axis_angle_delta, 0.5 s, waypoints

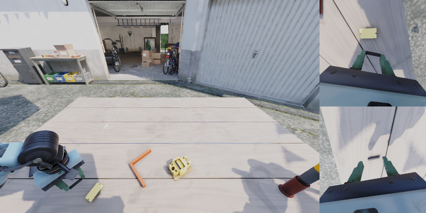R 386 -726 61, 0 0 -100, 95 31 0, 55. L 385 328 98, 0 1 -100, -79 62 1, 42. Base. Camera 205 0 563, 83 0 -56, 0 -100 0

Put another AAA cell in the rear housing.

right position: 0.0 0.0 0.0
left position: 2.7 -11.9 0.4; rotation: -0.01 0.01 -1.00 31.4; gripper: 4.0
base: 0.0 0.0 0.0
